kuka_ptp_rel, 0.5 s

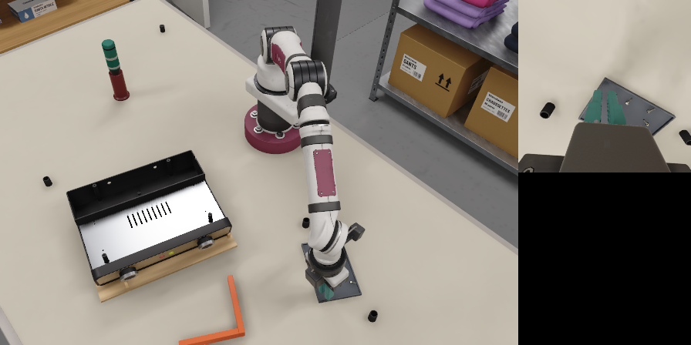R joints -56 62 62 -12 71 36, 264 440 36, -14 1 -99, -8 -100 0, 7. Camera 692 695 970, -44 -48 -76, -75 66 1

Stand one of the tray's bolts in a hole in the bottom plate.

PTP_REL {A1 0.53, A2 6.03, A3 -10.99, A4 -7.45, A5 21.13, A6 -35.39}
GRIP(8.7)
